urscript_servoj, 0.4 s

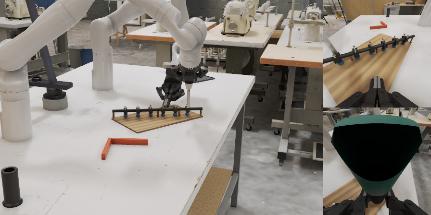R joints 36 54 37 79 -80 86 -52, 547 59 924, -20 74 -65, 97 25 0, 30. L joints 1 57 14 119 97 -67 -3, 435 138 789, 1 -82 -58, -100 -1 -1, 0. Camera 946 -1486 1326, -30 90 -31, 95 32 1
servoj([0.6206, 0.9435, 0.6477, 1.3764, -1.3918, 1.4948, -0.9096]) # right
rq_move(164) # right
servoj([0.0174, 0.9925, 0.2490, 2.0824, 1.6975, -1.1762, -0.0586]) # left
rq_move(255) # left

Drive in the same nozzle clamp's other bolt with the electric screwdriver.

servoj([0.6495, 0.9194, 0.6651, 1.3647, -1.3897, 1.5013, -0.9532]) # right
rq_move(254) # right
servoj([0.0260, 1.0095, 0.2487, 2.0819, 1.6817, -1.1578, -0.0502]) # left
